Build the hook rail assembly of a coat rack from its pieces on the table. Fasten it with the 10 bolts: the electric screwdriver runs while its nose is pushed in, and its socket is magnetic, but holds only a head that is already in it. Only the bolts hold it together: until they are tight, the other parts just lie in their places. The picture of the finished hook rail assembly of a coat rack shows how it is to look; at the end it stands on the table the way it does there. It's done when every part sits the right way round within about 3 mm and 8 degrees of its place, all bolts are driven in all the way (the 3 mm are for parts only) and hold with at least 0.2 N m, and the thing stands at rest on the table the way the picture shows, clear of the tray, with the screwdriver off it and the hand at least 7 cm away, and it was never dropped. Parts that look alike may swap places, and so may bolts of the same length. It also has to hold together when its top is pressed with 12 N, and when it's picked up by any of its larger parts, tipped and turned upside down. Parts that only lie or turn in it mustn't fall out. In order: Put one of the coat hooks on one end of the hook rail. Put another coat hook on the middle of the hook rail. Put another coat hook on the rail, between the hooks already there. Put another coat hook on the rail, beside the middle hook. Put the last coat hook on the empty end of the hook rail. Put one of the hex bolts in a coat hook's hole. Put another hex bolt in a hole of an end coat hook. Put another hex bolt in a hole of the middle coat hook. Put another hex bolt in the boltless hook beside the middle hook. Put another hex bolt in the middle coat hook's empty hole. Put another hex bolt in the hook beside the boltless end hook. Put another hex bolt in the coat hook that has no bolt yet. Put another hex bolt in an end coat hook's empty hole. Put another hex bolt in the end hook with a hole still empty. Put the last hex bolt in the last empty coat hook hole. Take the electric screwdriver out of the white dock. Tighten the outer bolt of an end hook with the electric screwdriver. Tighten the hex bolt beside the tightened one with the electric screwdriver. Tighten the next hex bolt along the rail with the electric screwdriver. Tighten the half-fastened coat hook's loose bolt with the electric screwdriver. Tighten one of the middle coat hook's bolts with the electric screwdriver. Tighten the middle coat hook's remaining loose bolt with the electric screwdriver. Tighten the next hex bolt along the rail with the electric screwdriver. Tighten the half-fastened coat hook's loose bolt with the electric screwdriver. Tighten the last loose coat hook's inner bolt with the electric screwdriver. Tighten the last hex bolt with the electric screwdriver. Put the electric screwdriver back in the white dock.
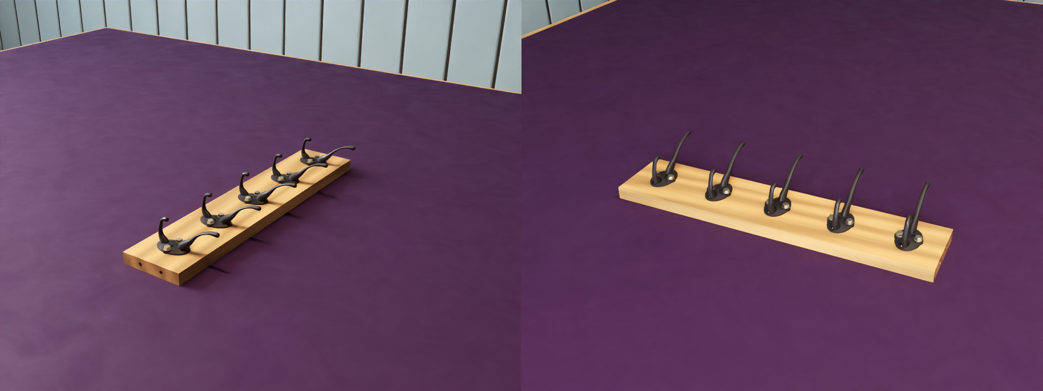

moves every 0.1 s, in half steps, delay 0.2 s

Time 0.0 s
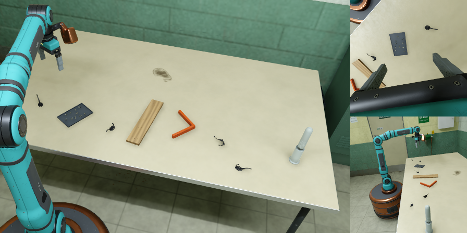C545 R373730550500600500419500559110

R500498497
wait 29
E493489
E479466
E465443
E460435
E469449
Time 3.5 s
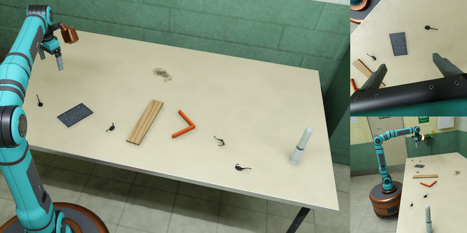C545 R373730550500600500419500559110

hold
hold
hold
hold
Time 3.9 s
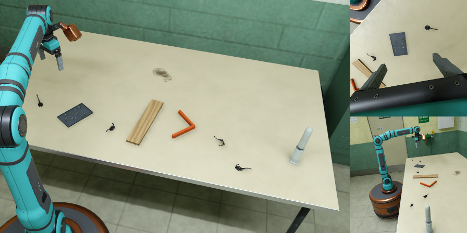C545 R373730550500600500419500559110

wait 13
E505500
E524500
E553500
E588500
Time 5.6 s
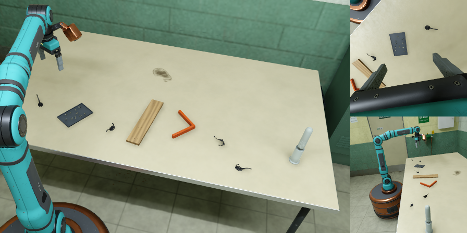C545 R373730550500600500419500559110

E619500
E642500
E654500
E655500
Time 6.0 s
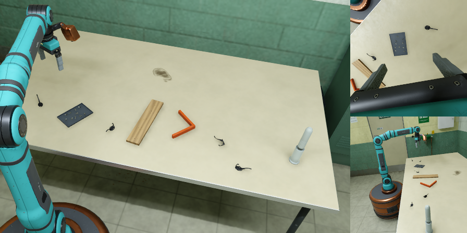C545 R373730550500600500419500559110

E645500
E624500
E593500
E556500
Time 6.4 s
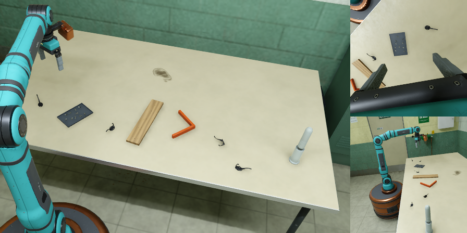C545 R373730550500600500419500559110

hold
hold
hold
hold
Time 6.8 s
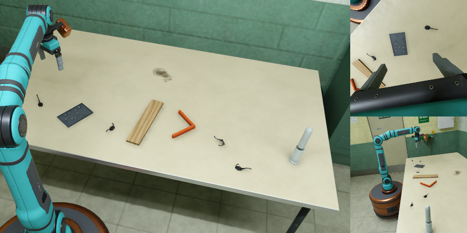C545 R373730550500600500419500559110

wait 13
E498503
E482521
E455551
E423585
E400611
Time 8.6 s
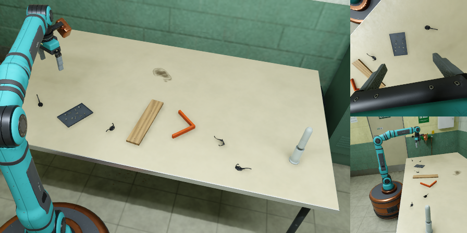C545 R373730550500600500419500559110

E391621
E400611
E425583
hold
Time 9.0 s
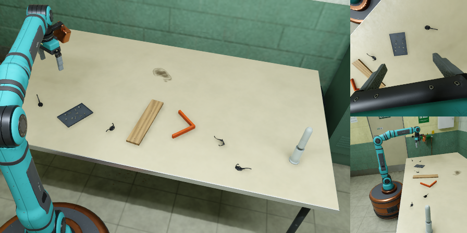C545 R373730550500600500419500559110

hold
hold
hold
hold
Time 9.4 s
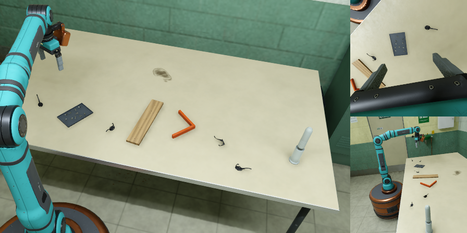C545 R373730550500600500419500559110

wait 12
R500496497500500500460
R500496497500500500460
R500496497500500500460
R500498497500500500460
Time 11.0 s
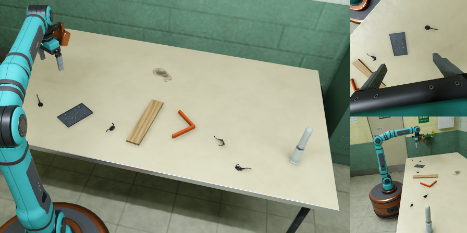C545 R373730550500600500419500559102

R500498497500500500460
R500498497500500500471
hold
hold
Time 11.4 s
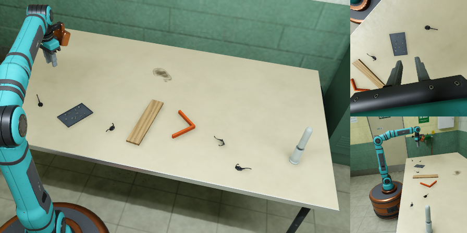C545 R373730550500600500419500559021

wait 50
R502498496
R514504495502502499500
R528512494502506499500
R550522493502514499500
R568532491500522497500
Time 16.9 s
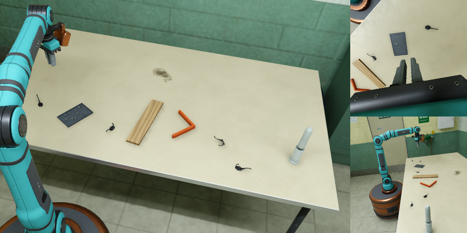C545 R373730550500600500419500559012

R589542487501532494500
R604552484502540493500
R613556481503544492500
R616558482501548490500
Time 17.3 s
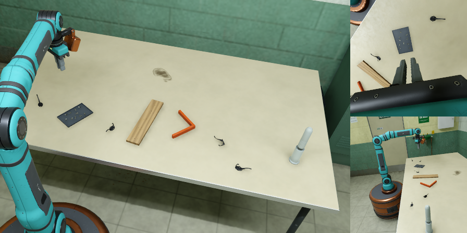C545 R384736549502600500427501569012

R616560482502548489500
R616562483501550488500
R617564481503550488500
R617562483504550489500
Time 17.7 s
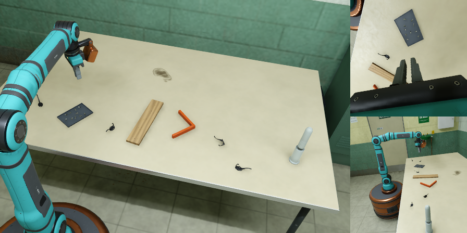C545 R402745547506600500447503585012

R616562484503550488500
R615562485503550488500
R616564486504550487500
R616564487503550486500
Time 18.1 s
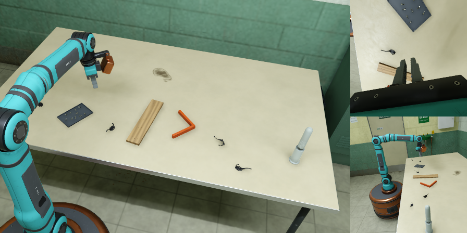C545 R421756545511599499473504596012

R614564485504548487500
R614562485503546488500
R617562483504544490500
R617560482504542490500
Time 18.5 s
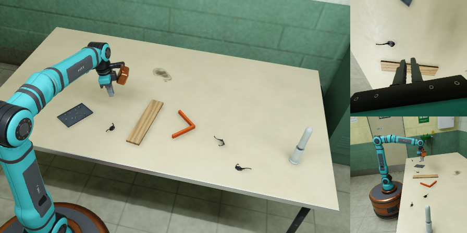C545 R439766543517599497500503600012

R615558483503538492500
R605552484503534491500
R589544486501526494500
R572536490500520494500
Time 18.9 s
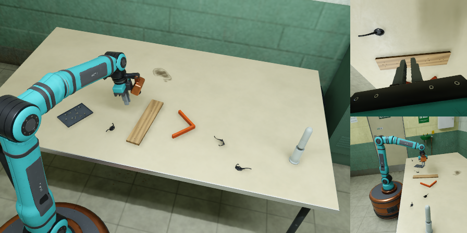C545 R457776540520598495522501598012

R552526493501512496500
R532518496
R518508496
hold
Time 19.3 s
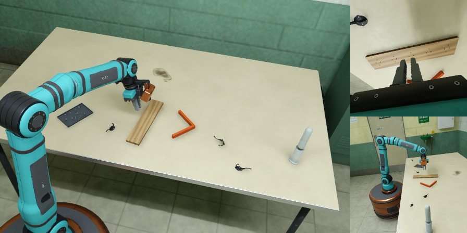C545 R468782539521597493532500595012

hold
R499498498
hold
hold
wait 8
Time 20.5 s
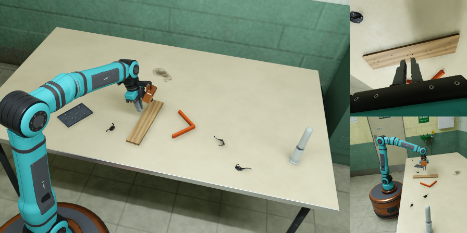C545 R470783539522597493533499594012

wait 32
R497498499
R490500495498496501500
R479502488499488503500
R467502484496472506500
R458502480493456511500
R451504481491436513500
R448506479489422517500
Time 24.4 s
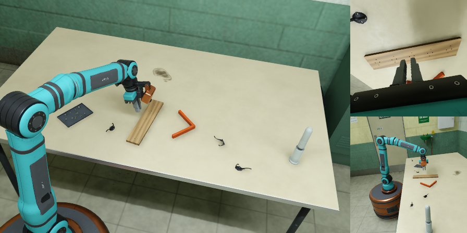C545 R467783538521597493528501596012

R446506477490412517500
R447504477490408518500
R446506477492406519500
R446506477494406519500
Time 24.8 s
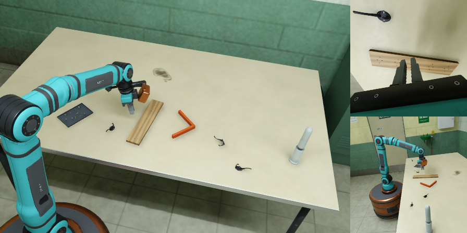C545 R460784535516599495489507599012

R446506478496406518500
R445506475498406517500
R446506476500412514500
R447504475502418513500
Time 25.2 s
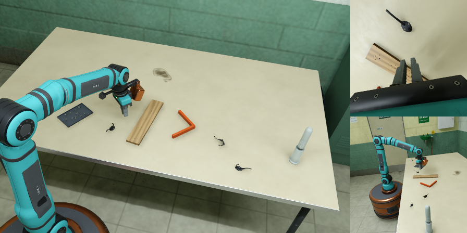C545 R451786531509600497441507581012

R450504477502434512500
R455504479501448509500
R462504484501468506500
R472502486
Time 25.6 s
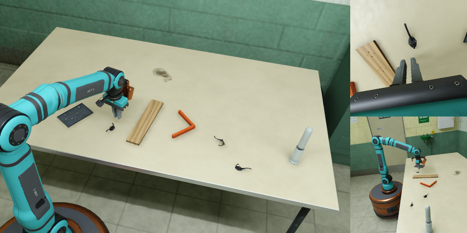C545 R443787528503600499411503546012

R482500492
hold
hold
hold
